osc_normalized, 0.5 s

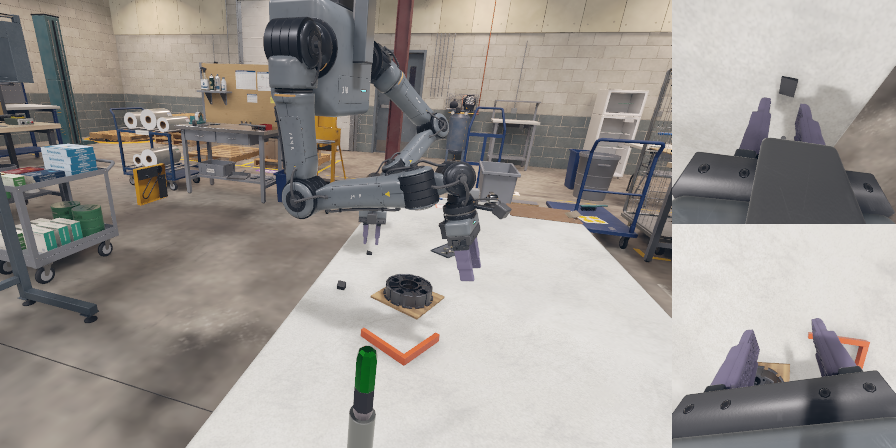R 475 -207 187, 30 0 -95, -10 -99 -3, 60. L 112 164 46, 0 0 -100, -96 -27 0, 31. Base. Camera 508 -1004 549, -39 85 -34, 90 43 4

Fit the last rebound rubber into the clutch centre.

[0.000, 0.000, 0.000, 0.000, 0.000, 0.000, -0.28, -0.005, -0.002, -0.126, 0.002, 0.000, -0.007, 0.37, 0.000, 0.000, 0.000]
